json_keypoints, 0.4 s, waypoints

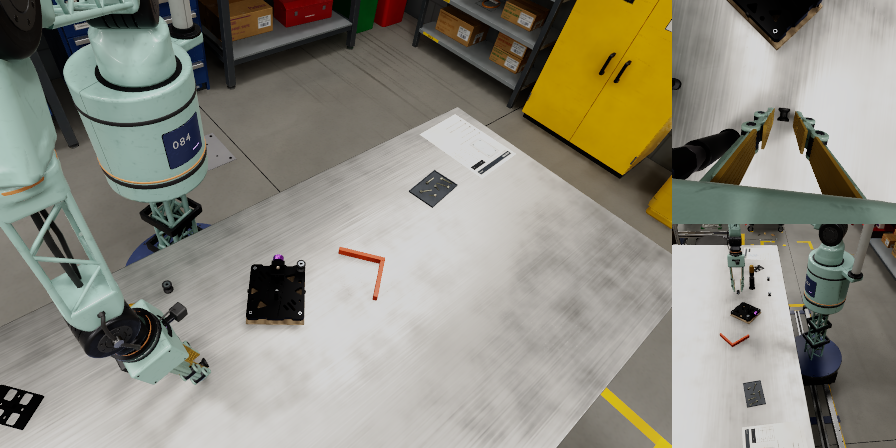R 491 -404 40, 11 28 -95, 94 -35 0, 40. Base. Camera 876 -629 1011, -26 59 -76, 86 50 9
{"arm": {"points": [478.4, -437.4, 154.7, 463.3, -393.1, 40.2, 519.2, -414.0, 40.3]}, "base": [0.0, 0.0, 0.000]}

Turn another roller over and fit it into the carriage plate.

{"arm": {"points": [479.1, -436.3, 138.9, 464.3, -392.4, 24.2, 520.1, -413.4, 24.5]}, "base": [0.1, 0.0, 0.000]}
